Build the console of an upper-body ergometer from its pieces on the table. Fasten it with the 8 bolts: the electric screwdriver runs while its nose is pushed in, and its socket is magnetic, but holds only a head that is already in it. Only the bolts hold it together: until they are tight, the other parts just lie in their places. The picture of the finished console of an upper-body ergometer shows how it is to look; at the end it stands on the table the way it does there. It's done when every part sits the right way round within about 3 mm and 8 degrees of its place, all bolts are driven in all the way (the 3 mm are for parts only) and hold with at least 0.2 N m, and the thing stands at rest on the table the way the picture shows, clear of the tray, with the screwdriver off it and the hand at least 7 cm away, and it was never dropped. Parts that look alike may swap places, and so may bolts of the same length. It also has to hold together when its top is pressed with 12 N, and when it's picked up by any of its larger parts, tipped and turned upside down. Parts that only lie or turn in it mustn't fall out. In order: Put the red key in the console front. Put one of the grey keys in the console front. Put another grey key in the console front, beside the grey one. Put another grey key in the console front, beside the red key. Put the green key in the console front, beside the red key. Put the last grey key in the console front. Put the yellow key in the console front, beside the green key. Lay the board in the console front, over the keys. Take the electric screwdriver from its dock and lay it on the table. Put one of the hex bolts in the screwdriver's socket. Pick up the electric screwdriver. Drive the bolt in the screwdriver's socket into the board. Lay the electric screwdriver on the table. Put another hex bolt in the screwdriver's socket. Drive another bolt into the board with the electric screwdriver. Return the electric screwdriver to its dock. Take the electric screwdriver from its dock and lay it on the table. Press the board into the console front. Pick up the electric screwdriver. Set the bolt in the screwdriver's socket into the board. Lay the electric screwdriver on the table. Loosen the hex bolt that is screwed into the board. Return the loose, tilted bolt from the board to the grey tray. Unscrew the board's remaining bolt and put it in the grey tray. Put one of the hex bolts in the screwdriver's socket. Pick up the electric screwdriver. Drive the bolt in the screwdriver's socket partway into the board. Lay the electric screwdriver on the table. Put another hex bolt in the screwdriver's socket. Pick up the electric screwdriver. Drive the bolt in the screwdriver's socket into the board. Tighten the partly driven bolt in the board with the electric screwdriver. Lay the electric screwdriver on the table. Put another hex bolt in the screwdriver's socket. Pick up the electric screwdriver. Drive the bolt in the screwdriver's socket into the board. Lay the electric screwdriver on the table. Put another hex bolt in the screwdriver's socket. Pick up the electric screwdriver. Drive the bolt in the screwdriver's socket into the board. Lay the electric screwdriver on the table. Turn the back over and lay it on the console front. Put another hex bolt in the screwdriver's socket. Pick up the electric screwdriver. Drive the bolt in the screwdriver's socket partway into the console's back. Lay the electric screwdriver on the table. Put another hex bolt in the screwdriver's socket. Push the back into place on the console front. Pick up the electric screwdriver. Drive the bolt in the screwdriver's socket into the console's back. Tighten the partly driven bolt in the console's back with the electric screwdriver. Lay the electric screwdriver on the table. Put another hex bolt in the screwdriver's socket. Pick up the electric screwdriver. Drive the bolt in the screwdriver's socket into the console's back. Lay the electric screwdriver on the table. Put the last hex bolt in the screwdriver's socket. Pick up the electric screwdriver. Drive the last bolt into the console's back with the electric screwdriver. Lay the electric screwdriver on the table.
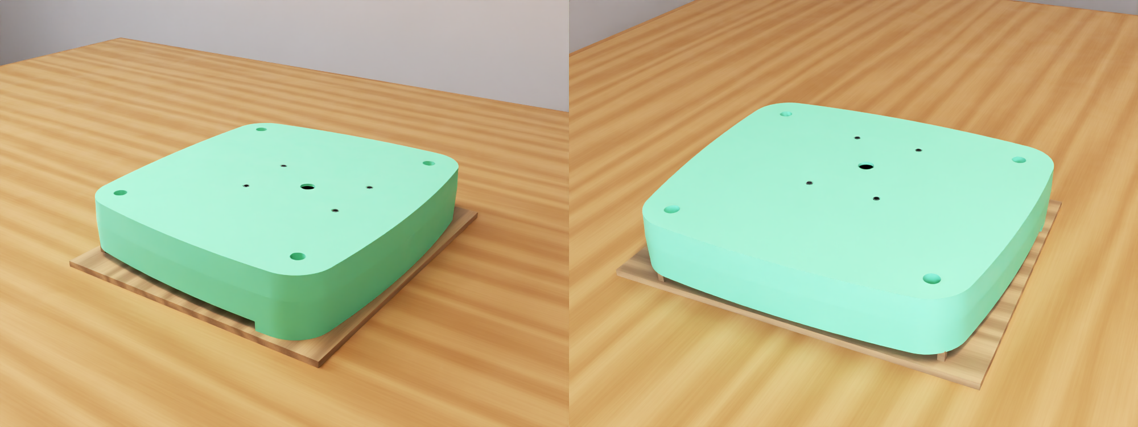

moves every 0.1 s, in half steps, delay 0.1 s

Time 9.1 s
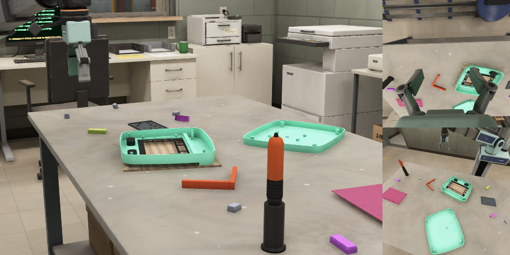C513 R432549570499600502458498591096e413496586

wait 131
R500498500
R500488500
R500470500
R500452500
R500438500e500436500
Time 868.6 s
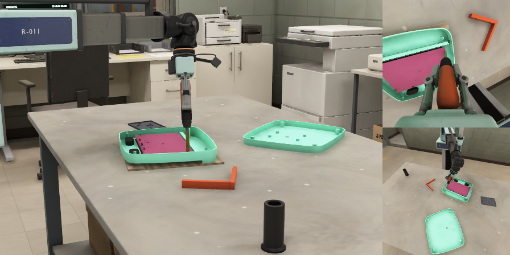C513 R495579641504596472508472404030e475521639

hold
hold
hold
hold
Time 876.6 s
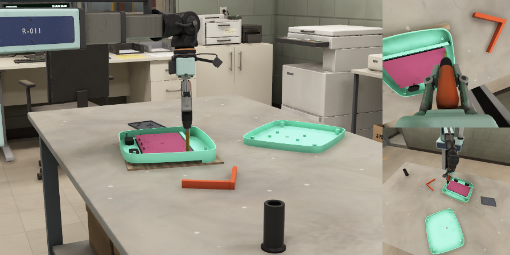C513 R495579638503599484508484402029e475520629

hold
hold
hold
hold
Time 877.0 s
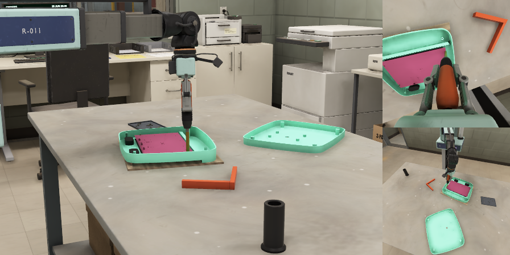C513 R495579637503599486508485401029e475520628

hold
hold
hold
R498514501
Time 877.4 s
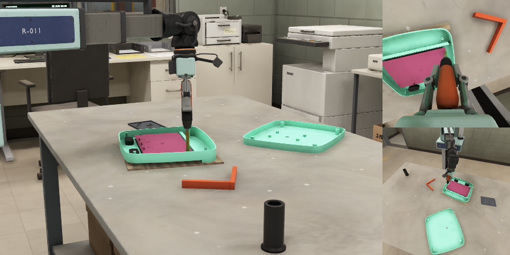C513 R495579637503599485508485401029e475520629

R498518501498500501500
R494518502497500499500
R493518503497500497500
R490520502499500496500
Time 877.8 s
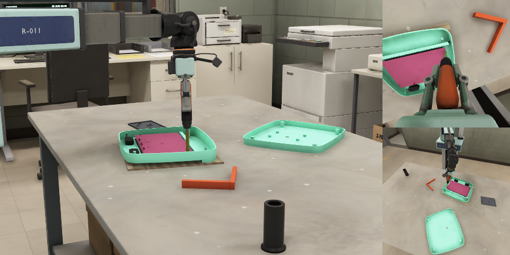C513 R495579637504599486508485401029e475520628

R489520498502498495500
R488520496504498494500
R487520499503498492500
R490520497504500494500
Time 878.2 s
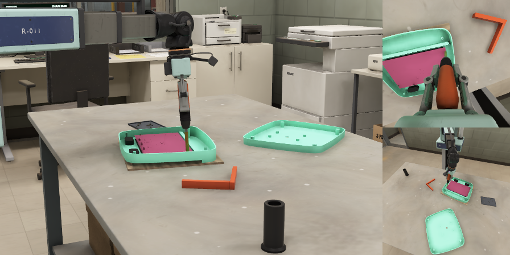C513 R493579637508599487508487401029e471520627

R490522495504500494500
R492520495507500495500
R491518493509498494500
R492518495507498497500
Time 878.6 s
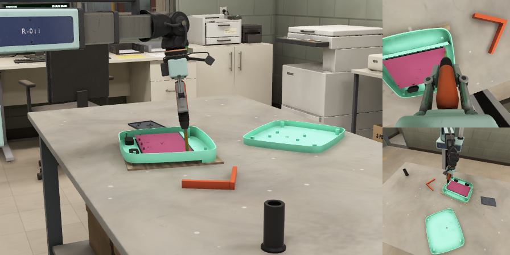C513 R492579636512599490507489401029e468520624

R493522492509498496500
R493520492
R494520491512500497500
R494520491512500497500
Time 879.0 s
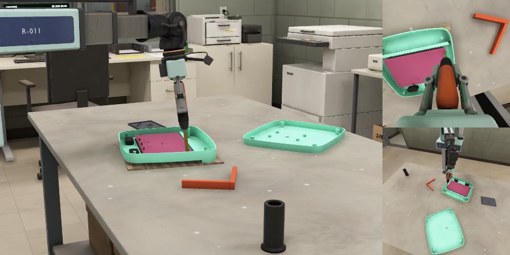C513 R492579635513599494508493401030e466520621

R496518489512500497500
R498518490511498500500
R501520491511498502500
R501520491512498504500
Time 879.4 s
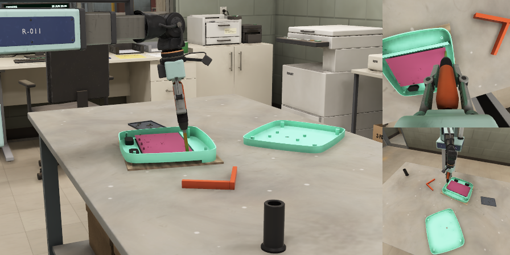C513 R491579633514599497507496400030e464520617

R503520492512500504500
R505520496508500505500
hold
R502520499506498504500
